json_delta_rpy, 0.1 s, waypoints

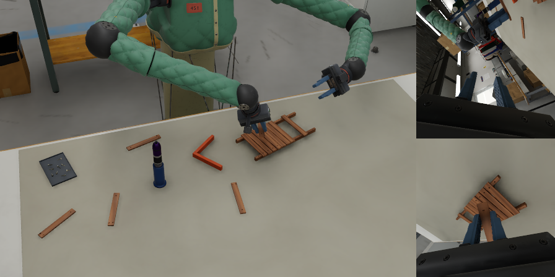R 728 50 134, -14 40 -91, -33 -88 -33, 20. L 733 265 269, 42 -91 0, 64 30 -70, 36. Base. Camera 1988 -551 1357, -70 22 -68, 29 96 1

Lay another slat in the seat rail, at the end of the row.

{"right": {"position": {"x": -5.6, "y": -12.6, "z": -36.1}, "rotation": {"roll": -16.5, "pitch": -10.8, "yaw": 25.0}, "grip": 0.15}, "left": {"position": {"x": 0.4, "y": -0.2, "z": -0.2}, "rotation": {"roll": 0.0, "pitch": 0.3, "yaw": 0.0}}, "base": {"forward": 0.0, "left": -0.5, "turn_left": 0.0}}
